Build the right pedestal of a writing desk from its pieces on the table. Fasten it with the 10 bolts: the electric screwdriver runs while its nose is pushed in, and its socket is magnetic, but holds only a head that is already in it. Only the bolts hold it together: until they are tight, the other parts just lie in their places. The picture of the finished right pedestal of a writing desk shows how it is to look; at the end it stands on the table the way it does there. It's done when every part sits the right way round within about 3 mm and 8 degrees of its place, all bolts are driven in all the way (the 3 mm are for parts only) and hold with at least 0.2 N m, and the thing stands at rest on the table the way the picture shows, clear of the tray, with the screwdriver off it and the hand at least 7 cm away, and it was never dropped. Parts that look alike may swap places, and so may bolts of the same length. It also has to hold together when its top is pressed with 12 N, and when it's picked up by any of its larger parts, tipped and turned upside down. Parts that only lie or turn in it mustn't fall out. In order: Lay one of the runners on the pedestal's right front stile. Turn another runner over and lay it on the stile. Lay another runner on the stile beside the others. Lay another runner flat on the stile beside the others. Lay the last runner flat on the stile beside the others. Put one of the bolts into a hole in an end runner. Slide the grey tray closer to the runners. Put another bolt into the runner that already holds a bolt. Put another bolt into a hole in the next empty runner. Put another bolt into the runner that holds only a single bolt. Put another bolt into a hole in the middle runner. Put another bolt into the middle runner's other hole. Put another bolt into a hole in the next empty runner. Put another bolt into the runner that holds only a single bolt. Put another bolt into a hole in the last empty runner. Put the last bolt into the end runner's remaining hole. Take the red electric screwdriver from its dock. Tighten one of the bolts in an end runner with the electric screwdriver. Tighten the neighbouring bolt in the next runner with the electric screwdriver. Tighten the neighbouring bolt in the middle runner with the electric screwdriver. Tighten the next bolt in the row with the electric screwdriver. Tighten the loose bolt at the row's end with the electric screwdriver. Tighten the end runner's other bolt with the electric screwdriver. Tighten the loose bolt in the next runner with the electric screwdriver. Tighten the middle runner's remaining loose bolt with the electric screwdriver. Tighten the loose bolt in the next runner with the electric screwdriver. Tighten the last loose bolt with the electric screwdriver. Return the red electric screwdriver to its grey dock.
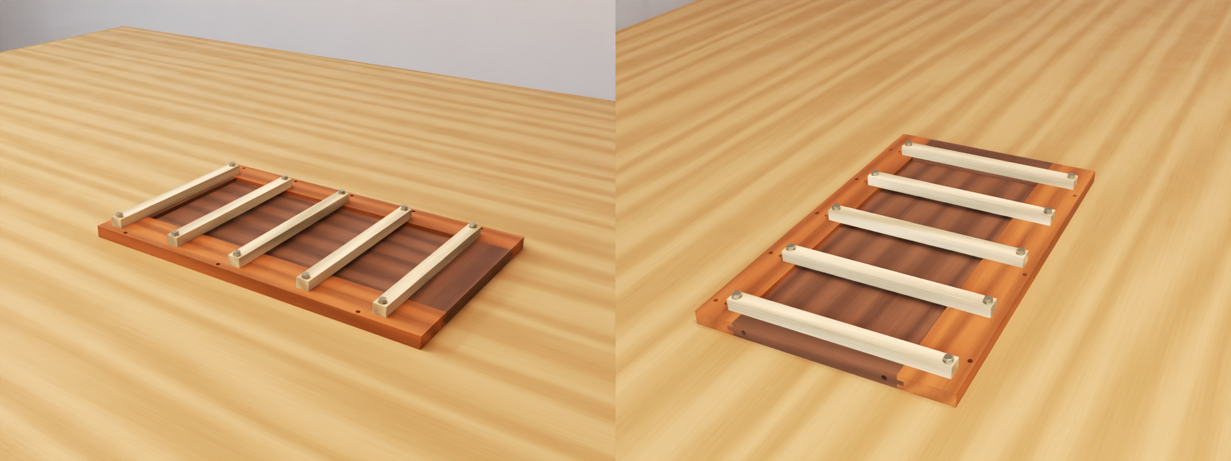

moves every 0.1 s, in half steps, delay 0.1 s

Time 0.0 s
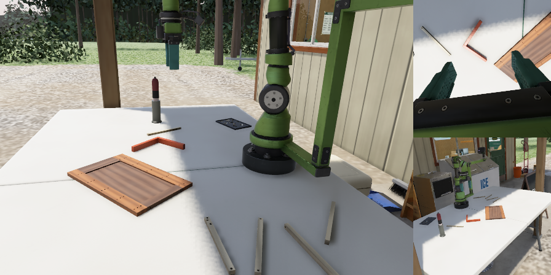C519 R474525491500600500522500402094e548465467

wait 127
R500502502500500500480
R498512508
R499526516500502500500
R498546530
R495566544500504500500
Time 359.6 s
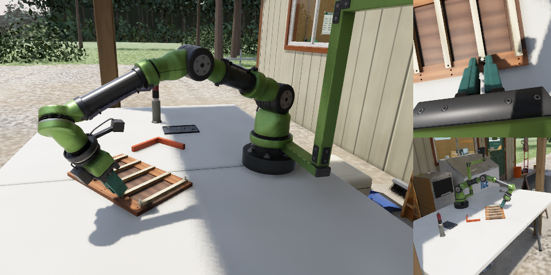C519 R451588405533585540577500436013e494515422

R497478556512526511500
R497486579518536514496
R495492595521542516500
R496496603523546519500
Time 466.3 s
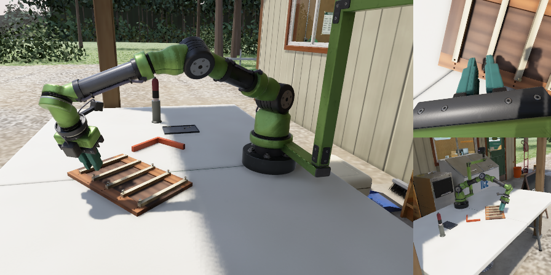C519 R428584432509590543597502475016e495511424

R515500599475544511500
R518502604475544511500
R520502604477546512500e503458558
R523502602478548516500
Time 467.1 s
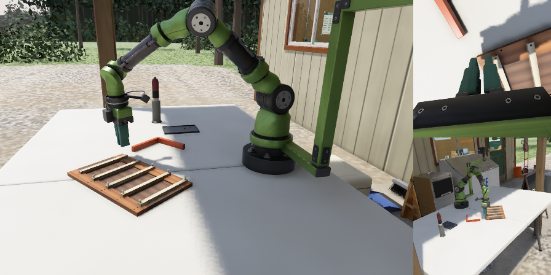C519 R437585474502600506559504419012e499489448

R541502600486550528500e526468554
R543502600489552526500
R545502601495552527500
R546504599500554531500
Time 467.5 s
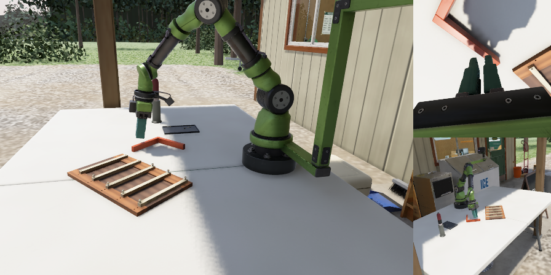C519 R445585496482598499523503403012e505481460

R546506595502554533500
R544504588502550531500
R540502575503542525500
R534502564504534521500
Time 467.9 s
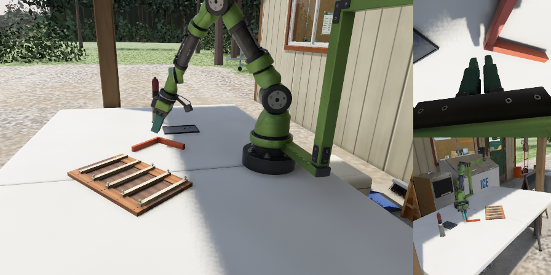C519 R455586516461592510484503401012e513476473

R531500557505532517500
R533500551505530515500e509498514
R532502545507530514500
R530502545509530514500e471512474
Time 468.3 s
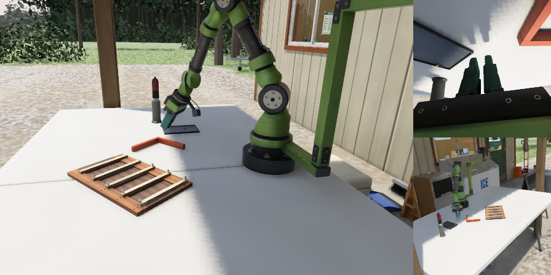C519 R462587529453585523460503408012e518474480

R533500549511532514500
R542502563515538519500
R551504573517544526500e426548471
R545506570517540526500e421560476
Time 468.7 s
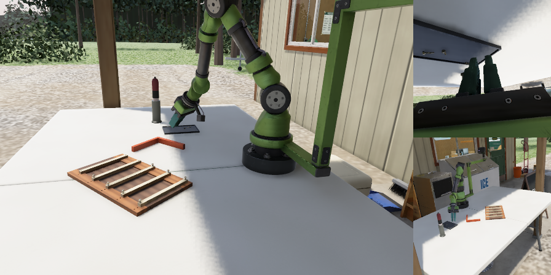C519 R470587540451577541438503421012e510478475

R534508554515528519500e432560484
R520510533508516512500e453546491
R509508514503508507500
hold
